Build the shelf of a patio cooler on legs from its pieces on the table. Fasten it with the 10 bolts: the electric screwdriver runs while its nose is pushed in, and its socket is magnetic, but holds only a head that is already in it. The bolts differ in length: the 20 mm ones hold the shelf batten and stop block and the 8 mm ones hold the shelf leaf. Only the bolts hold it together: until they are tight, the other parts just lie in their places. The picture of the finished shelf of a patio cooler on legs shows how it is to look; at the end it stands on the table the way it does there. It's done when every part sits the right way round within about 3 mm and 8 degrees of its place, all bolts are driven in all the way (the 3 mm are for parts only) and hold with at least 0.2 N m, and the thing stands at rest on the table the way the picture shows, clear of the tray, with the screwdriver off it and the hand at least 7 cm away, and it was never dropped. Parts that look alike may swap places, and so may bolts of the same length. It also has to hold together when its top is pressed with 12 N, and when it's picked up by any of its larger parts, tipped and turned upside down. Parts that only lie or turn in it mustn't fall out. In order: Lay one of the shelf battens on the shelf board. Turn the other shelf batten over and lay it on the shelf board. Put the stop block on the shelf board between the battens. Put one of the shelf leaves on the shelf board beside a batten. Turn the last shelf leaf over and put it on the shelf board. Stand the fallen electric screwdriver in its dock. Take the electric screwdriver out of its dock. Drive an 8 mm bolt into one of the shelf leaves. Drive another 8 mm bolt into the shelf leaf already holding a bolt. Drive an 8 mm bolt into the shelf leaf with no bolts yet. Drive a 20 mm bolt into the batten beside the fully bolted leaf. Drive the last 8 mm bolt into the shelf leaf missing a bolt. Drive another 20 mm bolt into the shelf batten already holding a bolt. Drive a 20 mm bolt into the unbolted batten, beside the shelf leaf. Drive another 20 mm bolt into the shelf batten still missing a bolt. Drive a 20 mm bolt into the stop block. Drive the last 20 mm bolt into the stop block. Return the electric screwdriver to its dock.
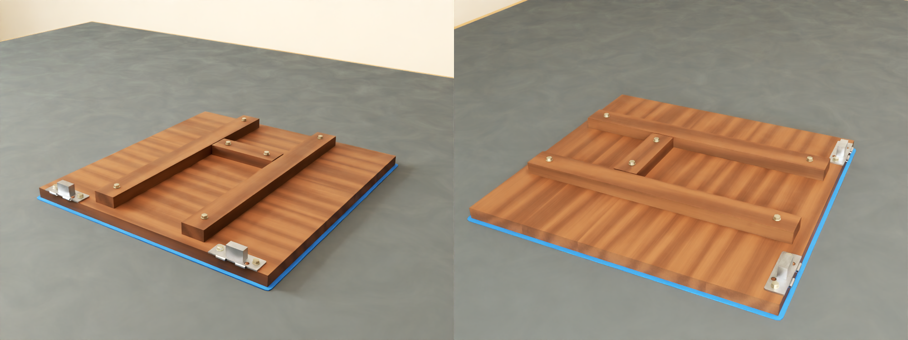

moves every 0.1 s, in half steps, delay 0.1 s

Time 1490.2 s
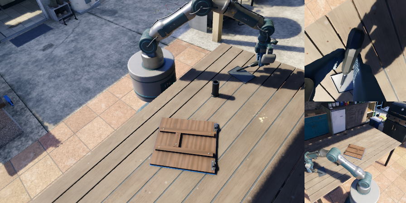C546 R637741531508600499498500400029e547637553

R484494501
R484496501
R484496501
R482498502
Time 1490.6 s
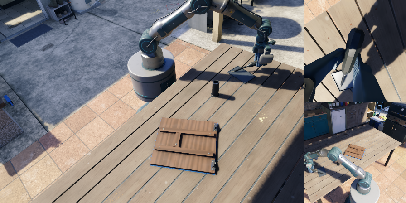C546 R634741532508600500498500400029e545635553

R484496501
R483496499
R485496499
R487498500
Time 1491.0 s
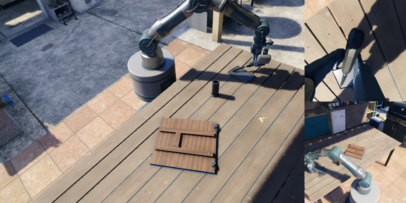C546 R631741532508600500498500400029e544633553

R491498499
hold
hold
hold
